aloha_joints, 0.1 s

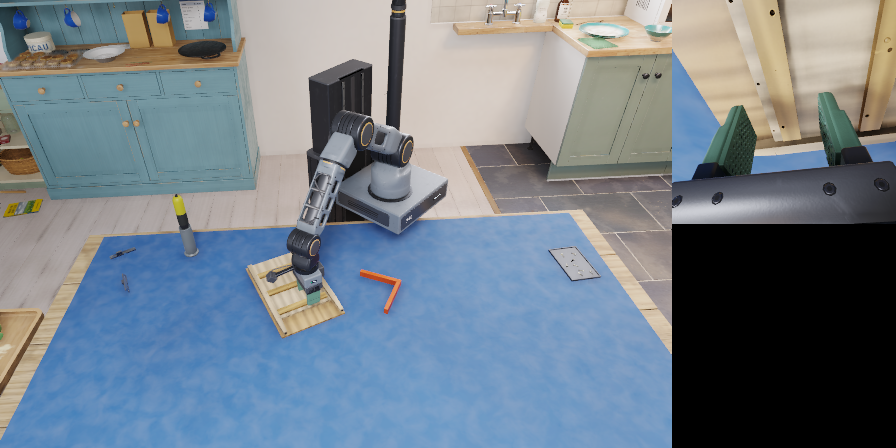R joints 80 49 87 1 45 31, 151 -505 53, 0 2 -100, -93 36 1, 56. Torso joints 475. Base. Camera 910 -1187 1085, -54 58 -61, 74 67 -3
[1.394, 0.851, 1.526, 0.016, 0.780, 0.543, 0.59, 0.475, 0.000, 0.000, 0.000]

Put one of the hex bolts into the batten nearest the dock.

[1.393, 0.846, 1.527, 0.016, 0.783, 0.544, 0.59, 0.475, 0.000, 0.000, -0.001]
